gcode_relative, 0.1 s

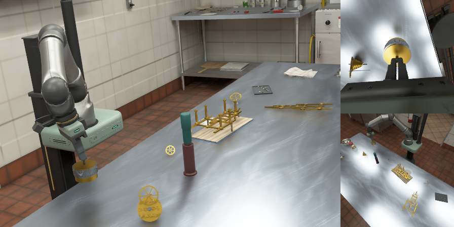R 466 -431 919, 9 18 -98, -90 43 -1, 4. Base. Camera 1371 -1309 1443, -51 80 -32, 85 51 -9

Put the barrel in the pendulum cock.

G91 G1 X4.6 Y22.5 Z2.4 A0.4 B0.1 C-2.7 S0.4
